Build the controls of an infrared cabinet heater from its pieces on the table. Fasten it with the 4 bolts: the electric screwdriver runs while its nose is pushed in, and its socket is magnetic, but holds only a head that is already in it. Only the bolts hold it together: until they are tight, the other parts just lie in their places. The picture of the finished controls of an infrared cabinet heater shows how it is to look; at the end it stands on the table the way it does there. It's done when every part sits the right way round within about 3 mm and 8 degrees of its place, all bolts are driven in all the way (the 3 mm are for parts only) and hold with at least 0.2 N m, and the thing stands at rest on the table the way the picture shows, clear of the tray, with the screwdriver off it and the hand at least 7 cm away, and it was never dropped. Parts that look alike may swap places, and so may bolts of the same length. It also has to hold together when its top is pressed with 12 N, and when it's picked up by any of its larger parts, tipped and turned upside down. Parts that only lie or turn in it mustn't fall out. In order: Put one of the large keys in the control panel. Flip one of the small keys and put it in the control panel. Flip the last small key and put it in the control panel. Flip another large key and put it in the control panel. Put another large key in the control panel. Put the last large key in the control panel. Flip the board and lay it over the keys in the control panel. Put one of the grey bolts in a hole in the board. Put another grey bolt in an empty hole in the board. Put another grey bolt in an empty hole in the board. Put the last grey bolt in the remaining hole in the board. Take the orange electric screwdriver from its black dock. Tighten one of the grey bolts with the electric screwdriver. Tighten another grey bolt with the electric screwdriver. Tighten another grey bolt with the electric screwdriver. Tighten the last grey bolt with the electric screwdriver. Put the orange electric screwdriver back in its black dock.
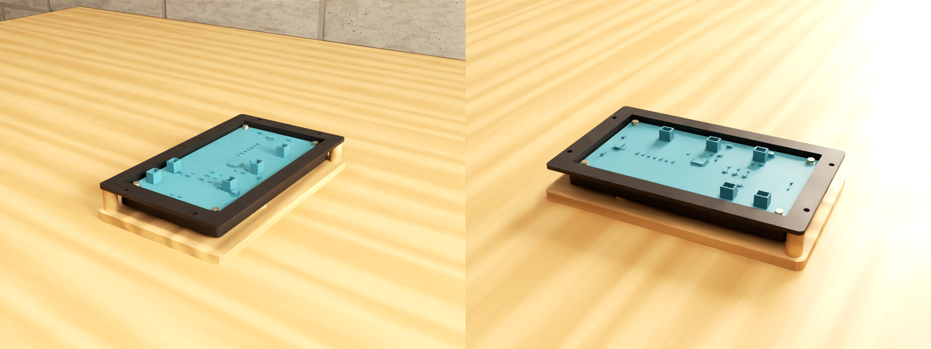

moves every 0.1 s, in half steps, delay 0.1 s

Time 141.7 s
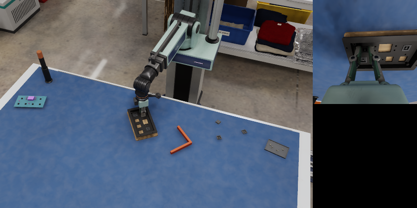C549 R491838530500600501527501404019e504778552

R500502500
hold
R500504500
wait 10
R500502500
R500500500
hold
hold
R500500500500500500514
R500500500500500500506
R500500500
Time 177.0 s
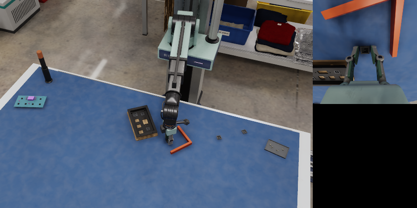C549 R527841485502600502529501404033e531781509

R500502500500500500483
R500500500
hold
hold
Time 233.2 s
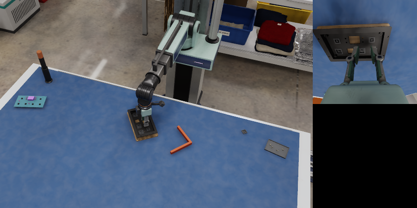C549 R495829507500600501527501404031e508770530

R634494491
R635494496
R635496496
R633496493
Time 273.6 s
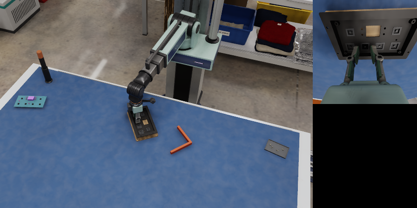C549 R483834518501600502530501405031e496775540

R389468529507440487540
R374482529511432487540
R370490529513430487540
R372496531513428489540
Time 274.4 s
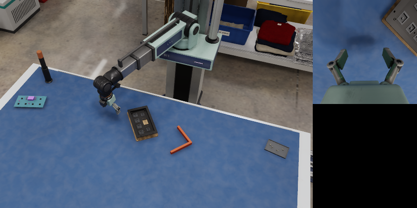C549 R448827528509599515583501444090e458770538

R375500525519428496500
R373500527518428498500
R370500531518428500500
R370498531518428502500
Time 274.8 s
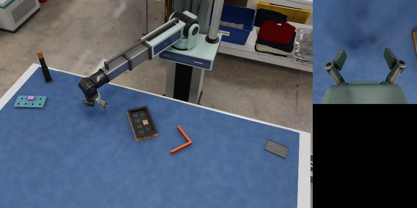C549 R424827533503596528599501488096e441771535

R372496531518428504500
R374498529518428506500
R374498531517428508500
R374502533517428510500
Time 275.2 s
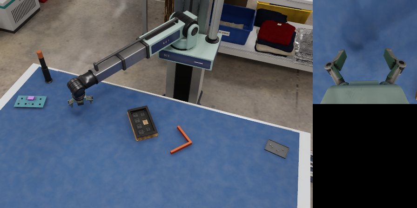C549 R403827539489593535596501529096e428772535

R374504533515428512500
R376506534515428514500
R380506532513428513500
R382506532511428515500
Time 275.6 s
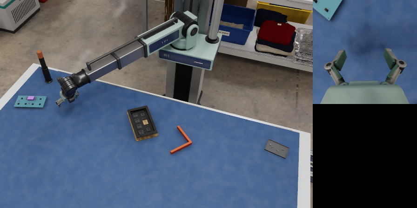C549 R381827545469589534576501565096e418775540

R382506532510428517500
R382510534508428517500
R384514536506430519500
R396522536504438517500
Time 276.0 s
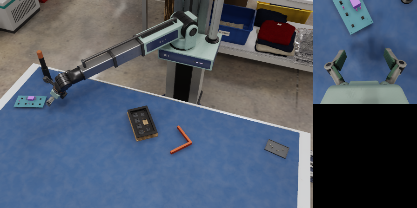C549 R361829551451584523543500590096e410778550

R412528531503448514500
R438530520501462512500
R461526512499474508500
R481518504
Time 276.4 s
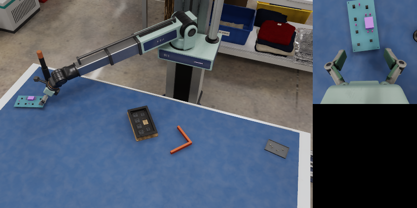C549 R345833556439579507512500599096e402784563

hold
R498502502
hold
hold
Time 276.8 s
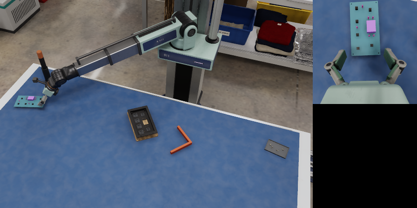C549 R342835557438578503506501600096e400787565

hold
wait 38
R500510500502498500500
R500526502
R500534502504498500500
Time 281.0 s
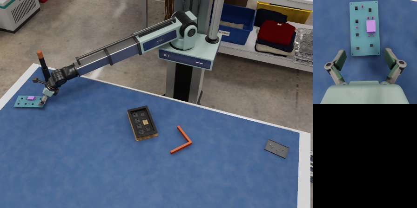C549 R342835557438578503506501600096e400787565

R500532502
R502526500
R500522500
R500516500
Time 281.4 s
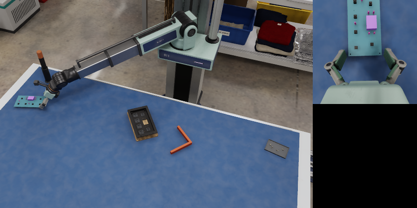C549 R342841557437578504505499600096e400792565

R500512500
hold
R500504500500500500490
hold
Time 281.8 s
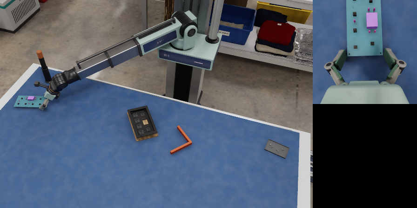C549 R343843557437578504505499600096e400794565

hold
hold
hold
R500500500500500500495
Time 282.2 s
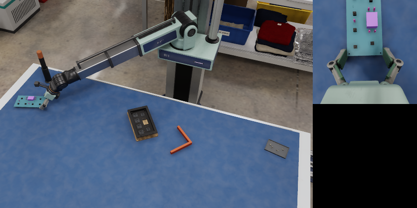C549 R343843557438578504505499600090e400794565

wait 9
R500496500
R500484500498500498500
R498466500498502496500
R500444498497510490500
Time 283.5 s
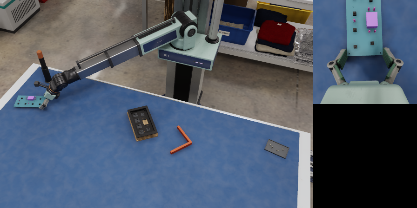C549 R343842557438578503505500600090e400793565

R500432496496522481500
R501430492493538471500
R499434490491550465500
R497438488490558463500
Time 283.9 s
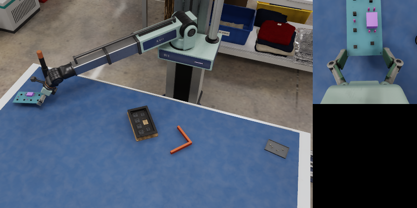C549 R343832557446584507516501599090e396782562

R497440486486560460500
R497440486482560462500
R499440488480560462500
R499442490476560463500
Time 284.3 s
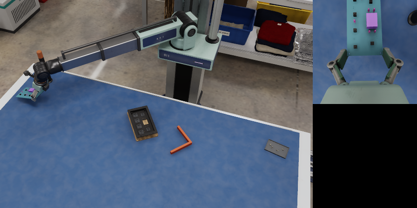C549 R343822554469594515548502588090e382768556

R499444490473560465500
R499448488469560469500
R499450490467558472500
R501452488462558474500
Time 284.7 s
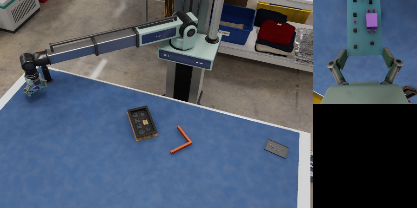C549 R343813552493600507576501566090e369757558

R503454488460558478500
R503458488460560480500
R503460486459558484500
R502466484457558488500
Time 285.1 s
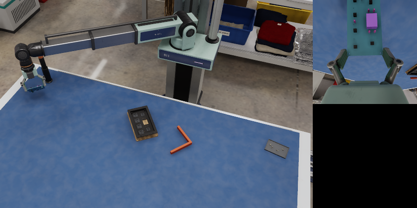C549 R343805550505599485593501536090e363750568

R500468484456558494500
R500470484456560496500
R500472484456560500500
R500476482455558504500
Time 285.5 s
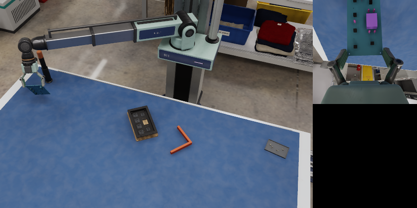C549 R343800548502593463600500506090e366749578

R500480482455558509500
R498486482454558513500
R498496482452554517500
R496510478450546521500
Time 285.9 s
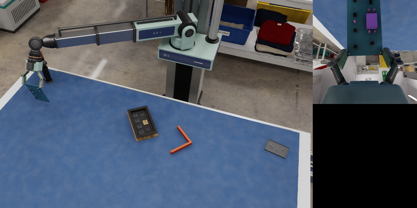C549 R343796544480578441595500468090e378753585

R496528478445536527500
R497550474442522532500
R503562486446512533500
R513558511459506526500
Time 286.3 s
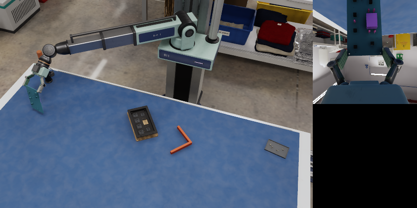C549 R343799540459557429586499449090e391769588

R528548541476504516500
R544538565493502505500
R555538576506500497500
R556542580521500488500
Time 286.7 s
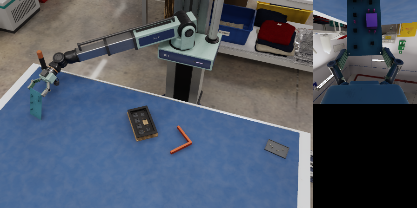C549 R346808544449534421584499445090e399786596

R554548580532500481500
R548554577539500476500
R541562574541500472500
R538570566543500472500
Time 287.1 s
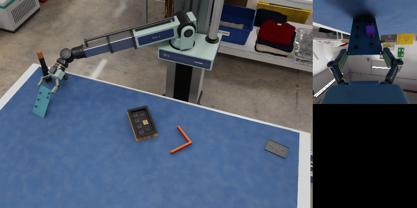C549 R356816557453549427584499445090e407785605

R533574556545500470500
R528572545547500471500
R520568538545500472500
R513560529541500476500
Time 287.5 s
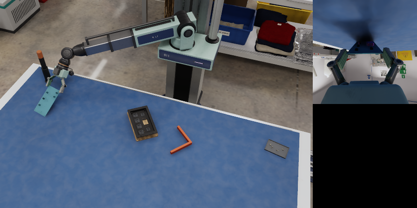C549 R362828567463572442584499445090e407784606

R508554523534500479500
R506548517528500483500
R505542513522500486500
R505534509515500489500
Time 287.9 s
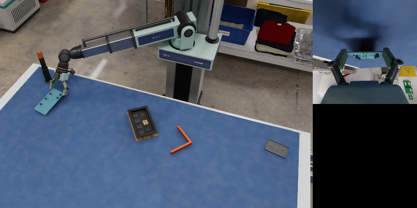C549 R364838571473587458584500445090e403785602

R504524504511500493500
R504516502
R502508500504500498514
hold
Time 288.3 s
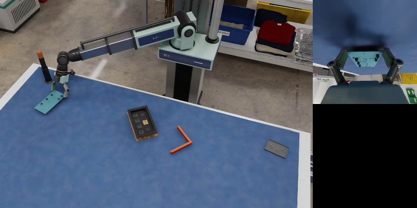C549 R364842573477591465584500445090e401787599

hold
hold
hold
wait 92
R500492500
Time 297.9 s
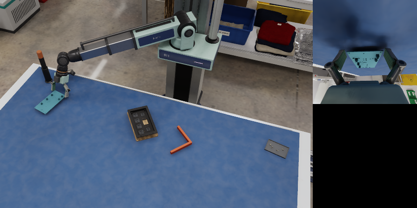C549 R365843573478591466584500445096e401787599

R498480500
R496462498502512498500
R491448491504528496500
R487442485509544493500
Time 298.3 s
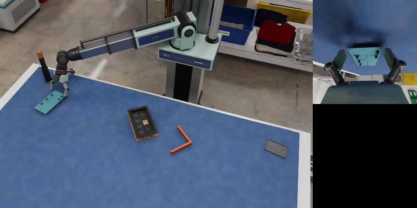C549 R364839572477592467582500442096e401785599

R482448482511558489460
R478458480511566487460
R476468479512570485460
R476476479510570483500
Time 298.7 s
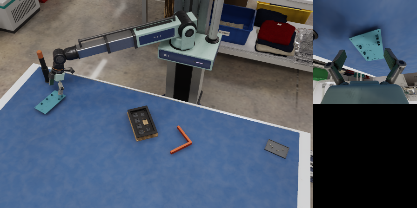C549 R361830569475595481559500419092e400775590

R476484479508570483460
R476492479506570482473
R476498479504570482500
R474504479502570480500
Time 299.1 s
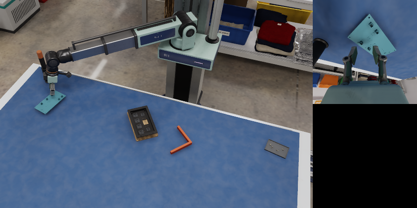C549 R357828566480598495522500402029e394771579

R474508479500570480500
R472512479498570480500
R474514479496570481500
R476516481496566483500
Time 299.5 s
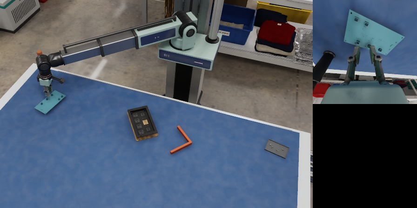C549 R353829563489599501486500401027e383771572

R480514484495558485500
R483512488495546487500
R487510493495534491500
R490508495496520496500
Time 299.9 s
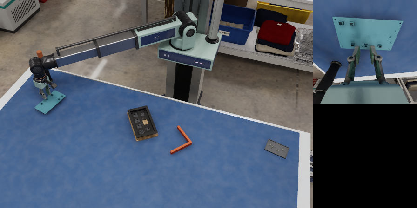C549 R349831560499600501450500413027e374773569

R496504498498510498500
hold
R500500500
hold
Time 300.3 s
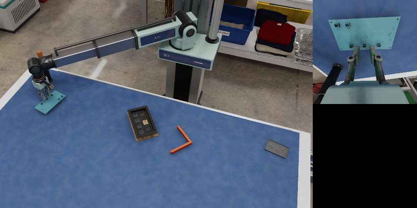C549 R348832559501600500445500417027e372774569

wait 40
R500504500500500500494
R502512500500500498500
R502522500
R502528500
R500528500
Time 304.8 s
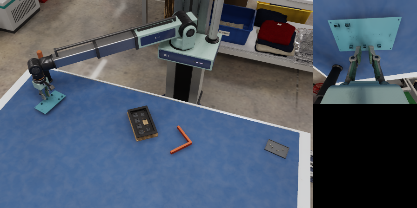C549 R348834559502600500445501417021e371775569

R500520500
R500512500
hold
R500502500500500500480
